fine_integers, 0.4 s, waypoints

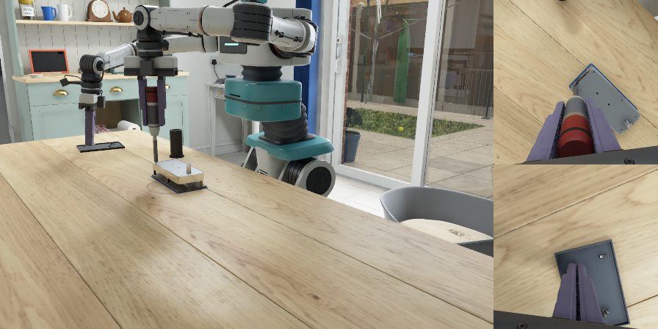R 568 -248 789, 11 -3 -99, -35 -93 -1, 2. L 453 170 914, 0 -1 -100, -86 52 0, 31. Base. Camera 763 1348 1112, -43 -87 -26, -90 44 0
56814,-24802,78858,30779,-5656,1770,158,45253,17002,91405,15428,-27321,61,3142,0,0,0

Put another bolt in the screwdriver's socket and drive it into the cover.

55833,-21952,82370,31316,-6961,-524,27,45248,16998,90636,15415,-27327,70,0,0,-7,-4
